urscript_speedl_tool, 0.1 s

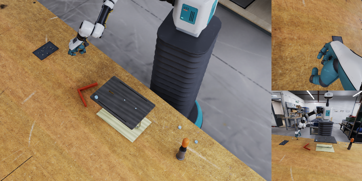R -282 1594 1399, 18 98 5, -97 19 -17, 16, tips 17 25 107, 17 69 108, 6 43 74, -10 40 66, -21 39 59. Base. Camera 1703, 4 81 58, 100 -5 0

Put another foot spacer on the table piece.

speedl(in_tool([-0.193, 0.060, 0.062, -0.11, 0.01, 0.45]), a=5)
rq_move(213)
set_thumb([0.000, 0.000, 0.000])
set_index([0.000, 0.000, 0.000])
set_middle([0.000, 0.000, 0.000])
set_ring([0.000, 0.000, 0.000])
set_little([0.000, 0.000, 0.000])
set_base([0.000, 0.000, 0.00])
